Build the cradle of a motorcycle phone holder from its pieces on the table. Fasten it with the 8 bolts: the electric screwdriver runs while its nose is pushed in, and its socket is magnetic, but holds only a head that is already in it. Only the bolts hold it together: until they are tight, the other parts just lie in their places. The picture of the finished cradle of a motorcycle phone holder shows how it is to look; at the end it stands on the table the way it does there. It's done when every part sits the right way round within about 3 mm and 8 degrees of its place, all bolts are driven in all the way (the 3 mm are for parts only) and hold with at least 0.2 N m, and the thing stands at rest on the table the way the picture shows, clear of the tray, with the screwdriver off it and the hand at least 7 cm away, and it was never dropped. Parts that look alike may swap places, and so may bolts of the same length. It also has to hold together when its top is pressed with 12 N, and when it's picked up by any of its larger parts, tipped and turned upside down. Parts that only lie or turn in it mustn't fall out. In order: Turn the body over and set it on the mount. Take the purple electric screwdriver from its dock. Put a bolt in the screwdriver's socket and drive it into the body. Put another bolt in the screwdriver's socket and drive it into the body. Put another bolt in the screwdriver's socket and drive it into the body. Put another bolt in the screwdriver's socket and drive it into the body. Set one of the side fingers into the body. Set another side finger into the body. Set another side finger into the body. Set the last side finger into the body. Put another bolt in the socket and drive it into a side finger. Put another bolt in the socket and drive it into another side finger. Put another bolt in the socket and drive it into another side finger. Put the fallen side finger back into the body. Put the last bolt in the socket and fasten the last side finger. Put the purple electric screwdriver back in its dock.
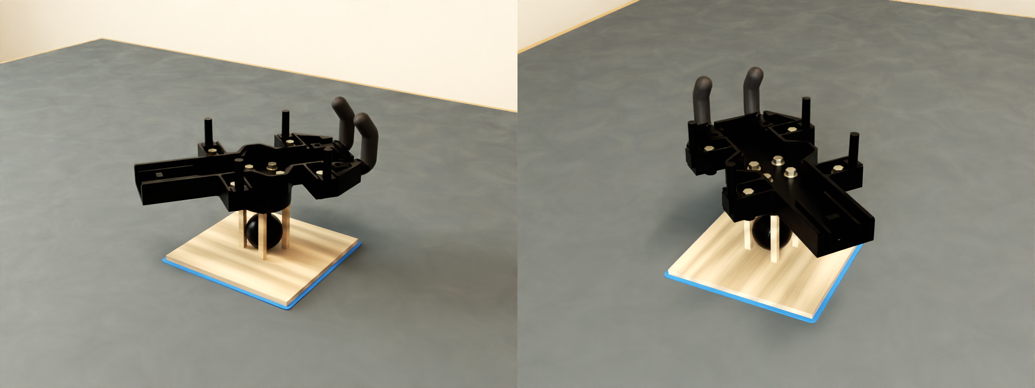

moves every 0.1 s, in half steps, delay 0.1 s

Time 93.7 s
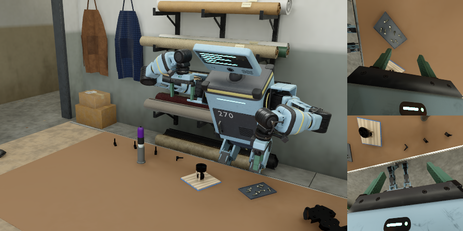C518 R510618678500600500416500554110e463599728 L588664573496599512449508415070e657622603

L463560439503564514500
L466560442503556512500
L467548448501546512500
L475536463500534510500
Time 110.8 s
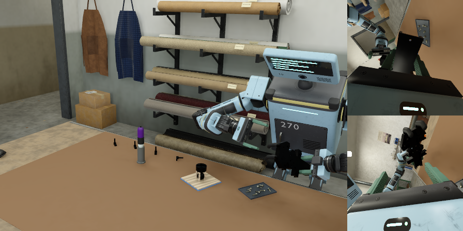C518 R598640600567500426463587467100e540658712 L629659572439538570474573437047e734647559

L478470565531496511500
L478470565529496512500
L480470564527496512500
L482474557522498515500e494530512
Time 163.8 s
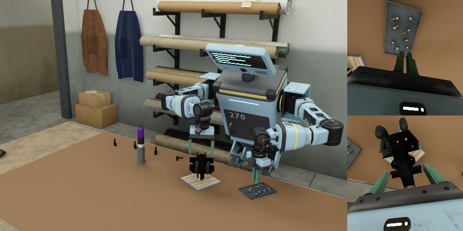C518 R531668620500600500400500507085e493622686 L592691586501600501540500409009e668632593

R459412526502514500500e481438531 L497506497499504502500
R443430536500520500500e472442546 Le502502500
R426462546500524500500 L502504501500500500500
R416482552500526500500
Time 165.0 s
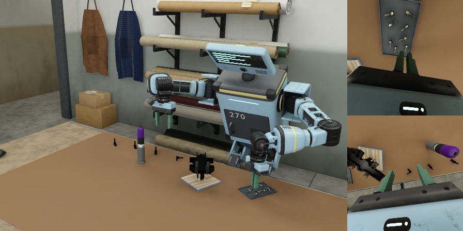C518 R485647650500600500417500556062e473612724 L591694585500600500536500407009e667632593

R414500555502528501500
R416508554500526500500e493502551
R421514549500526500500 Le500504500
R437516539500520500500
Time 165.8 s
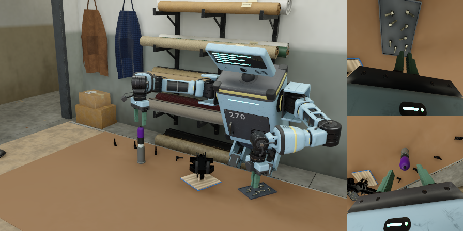C518 R456651668500600500440500580062e470615741 L591694585500600500536500407009e667632593

hold
hold
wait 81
R500504500 L500504500
R502522500 L498522500500504500500
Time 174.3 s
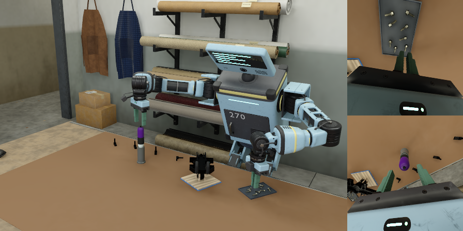C518 R456651668500600500440499580062e470615741 L591694585500600500536500407009e667632593

R504544499e500510508 L496542499500506500500
R501560498 L497546497500506500500e492520502
R501568498e498520509 L499536496
R502570500 L502526501
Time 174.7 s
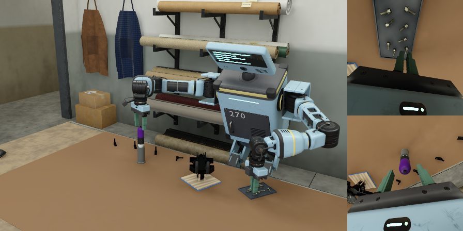C518 R456658667500600500440500580062e470618742 L590701584500600500532500405009e666634594

R502552500 L500506498
R500544500 L502504500
R500530500 L500506500500500500491
R500516500
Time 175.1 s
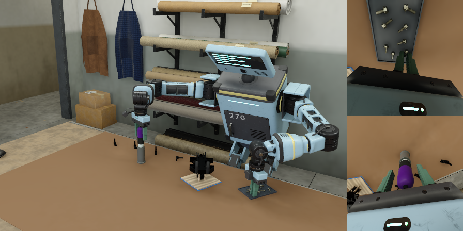C518 R456671667500600501440499580062e470622743 L590705585500600500532500405009e666637594

R500508500
hold
hold
R500500500500500500460
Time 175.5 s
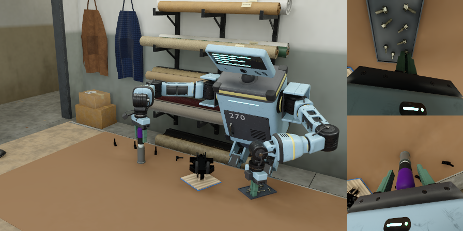C518 R456674667500600501440499580062e470623743 L590705585500600500532500405004e666637594

R500500500500500500460
R500500500500500500460
R500500500500500500461
hold
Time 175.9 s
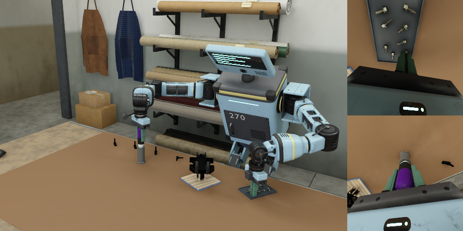C518 R456674667500600501440499580035e470623743 L590705585500600500532500405004e666637594

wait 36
R500498500 L500498500
R500486500 L500478500
R500468502 L498454500500496502500
R500444502 L495444505503478505500e510474498
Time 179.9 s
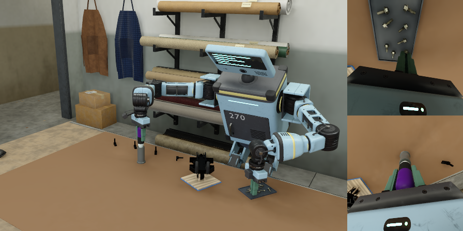C518 R456672667500600501440499580035e470622743 L590702584500600500532500405004e666637594

R500424502 L490448510509458512500
R500412500 L487464515512442518500
R504410499 L486482518517434519500
R519420492500498500500 L486488518521432518500
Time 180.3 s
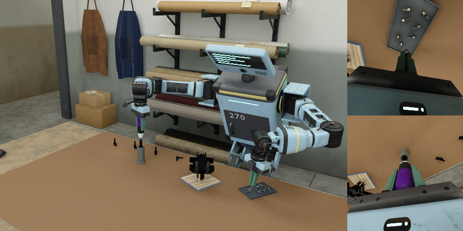C518 R456656668500600500440500580035e470618742 L588692587489599505562511422004e670633594

R535438482500494500500 L484488518523432519500e528506506
R560460466500490500500 L484488518527434518500
R582478454500488500500e505482460 L486486518529436518500
R595486449500484500500 L486486520533436517500
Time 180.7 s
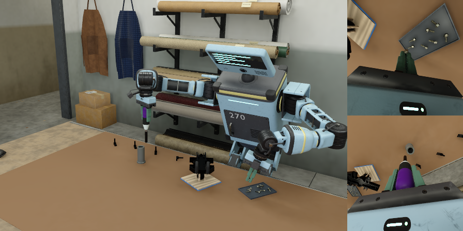C518 R466644662500600500436500576035e471613737 L584690591472595513588531465004e676635595

R597488451500484500500 L484484518537436516500
R596494455500486498500e513488448 L485490522542440515500
R592488454500486498500e517468449 L482482521543442517500
R592488452500486500500 L483482522547446516500
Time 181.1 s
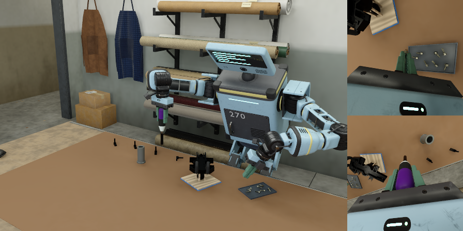C518 R487643652500600500427500569035e473610726 L581687595453586521588544519004e682637597

R593486450498484500500e526474436 L483478522549448515500
R595490449500484500500 L481482525553452517500
R593486448500486500500 L480476527555456518500e527518512
R593484450500486500500 L478472528560460521500
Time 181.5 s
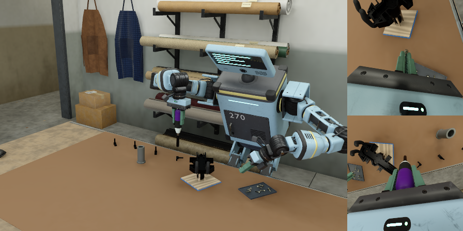C518 R508640641500600500420499560035e479604712 L576682601434569529566537565004e688642600

R594490454500486500500 L477476532563466523500
R596490453500484498500e548484433 L475470533562474527500
R593488450500484498500 L475468533557480532500
R591488450498486500500 L480472529544488531500
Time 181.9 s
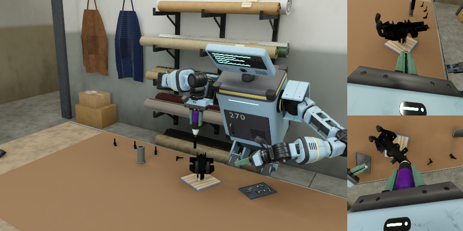C518 R528638631500600501414500550035e488601697 L571675607416540536543510590004e692647603

R593488450498486500500 L485478522529494526500
R593486450500486500500 L491486512514498517500
R594486452500486500500
R592488452498484500500
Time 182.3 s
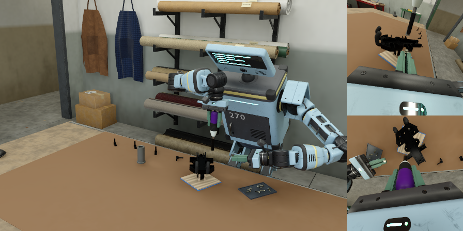C518 R549635620500600501409500541035e503598682 L568672611409519538539499592004e693657608

R588488455498484500500e584486454
R572488463500488500500
R549492474500492500500
R524496488 L500500502
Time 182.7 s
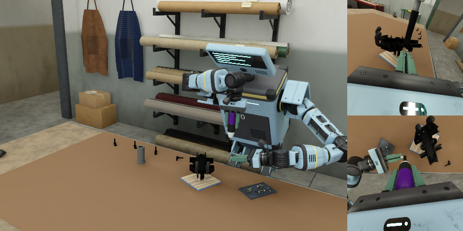C518 R566633611499600501405499532035e521596672 L568672611409519538539500592004e693657608

R507496496
hold
hold
hold
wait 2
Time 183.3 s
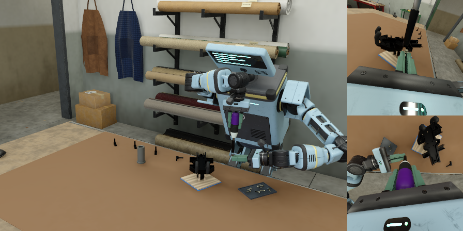C518 R568633610500600500405499531035e525596671 L568672611410519538539500592004e693657608

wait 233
R500500502
R506502507
R506504509
R503506505
R500506502
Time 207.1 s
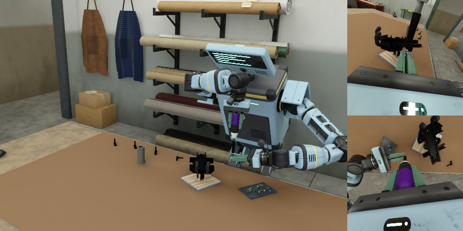C518 R569634611500600500405499531035e524596671 L568672611410519538539500592004e693657608

R500504500
R500504500
R500506500 L500498500
R500506500
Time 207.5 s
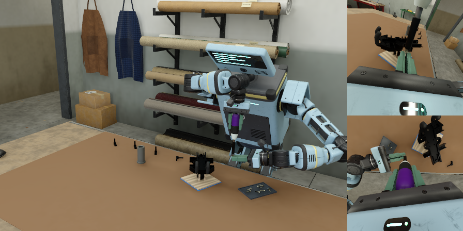C518 R569635611500600500405499531035e523597671 L568672611410519538539500592004e693657608

R500506500
R500506500
R500508502
R500510502
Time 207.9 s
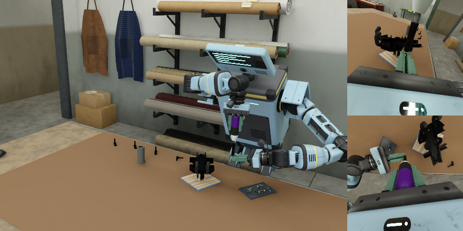C518 R569637611500600500405500531035e523598671 L568672611410519538539499592004e693657608

R500512500500500500500
R500512500
R500510500
hold
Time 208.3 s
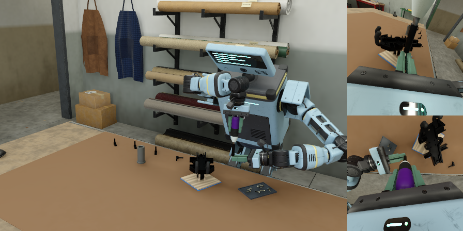C518 R569639611500600500405500531035e522599671 L568672611410520538539499592004e693657608

hold
hold
hold
hold
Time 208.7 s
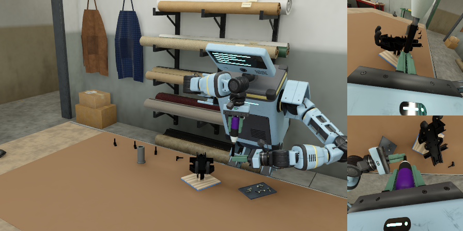C518 R569639611500600500405500531034e522599671 L568672611410519538539500592003e693657608

hold
hold
hold
hold
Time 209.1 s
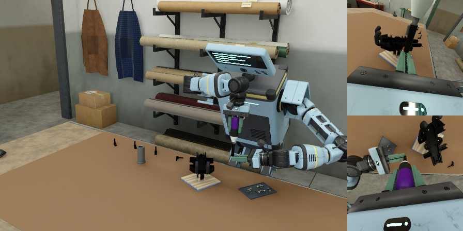C518 R569639611499600500405499531034e523599670 L568672611410519538539500592002e693657608

hold
hold
hold
hold
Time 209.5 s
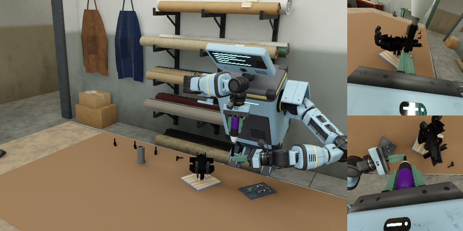C518 R569639611499600500405499531034e523598670 L568672611410519538539500592000e693657608

hold
hold
hold
hold
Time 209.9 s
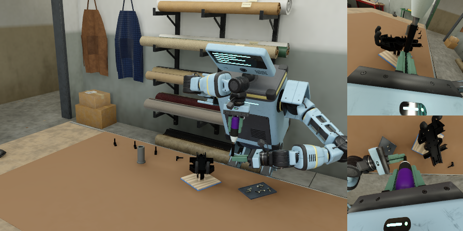C518 R569639611499600500405499531034e522598671 L568672611410519538539500592004e693657608

hold
hold
hold
hold
